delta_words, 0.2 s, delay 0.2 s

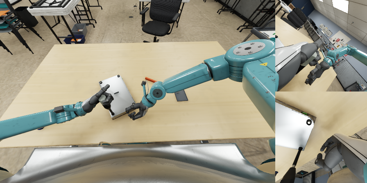R -59 503 170, -93 28 -23, 33 91 -26, 4, tips 18 33 106, 18 60 108, 7 44 74. L -102 380 179, 95 -6 -32, -32 -1 -95, 0, tips 67 -94 80, 22 -39 75, 5 -36 73. Base. Head -1 58. Camera 1367, 0 84 53, 100 0 0

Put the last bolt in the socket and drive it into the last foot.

R right 0 open 1t500499500i500501500m500500500 L left 1 down 4 tipnear 1 tipright 1t498499500i500499494m500497493
